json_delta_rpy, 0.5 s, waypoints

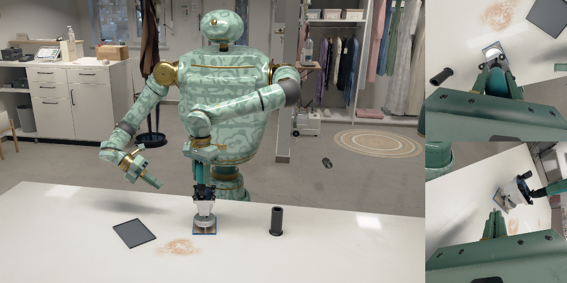R 413 -184 119, -1 82 -58, 37 54 76, 2. L 478 -5 193, 0 1 -100, -49 -87 -1, 34. Base. Camera 1554 244 735, -92 -18 -35, -19 98 0

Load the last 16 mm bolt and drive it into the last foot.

{"right": {"position": {"x": -27.2, "y": 18.1, "z": 18.4}, "rotation": {"roll": 10.0, "pitch": 33.4, "yaw": -14.1}, "grip": 0.00}, "left": {"position": {"x": 0.3, "y": -0.1, "z": -4.5}, "rotation": {"roll": -0.3, "pitch": 0.1, "yaw": 0.0}, "grip": 0.22}, "base": {"forward": 0.0, "left": -0.2, "turn_left": 0.0}}
